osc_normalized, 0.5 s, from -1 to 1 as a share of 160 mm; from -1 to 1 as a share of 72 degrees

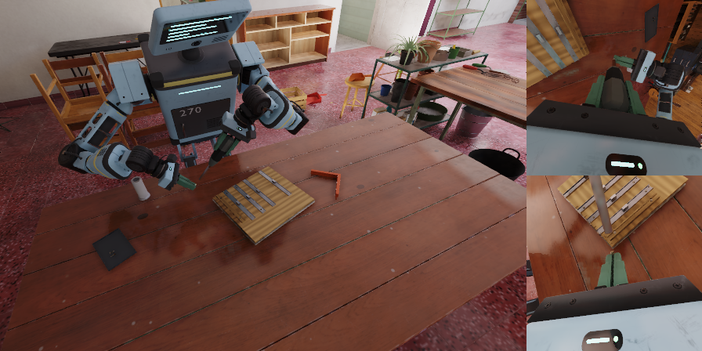R 419 -142 106, 18 67 -72, 97 -26 1, 2. L 461 -10 266, -15 -59 -79, -20 -77 61, 34. Base. Camera 1179 -157 766, -70 29 -66, 40 91 -3

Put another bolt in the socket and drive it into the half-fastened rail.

[0.048, 0.103, 0.137, 0.000, 0.000, 0.000, 0.99, 0.000, 0.000, 0.000, 0.000, 0.000, 0.000, 1.00, 0.000, 0.000, 0.000]
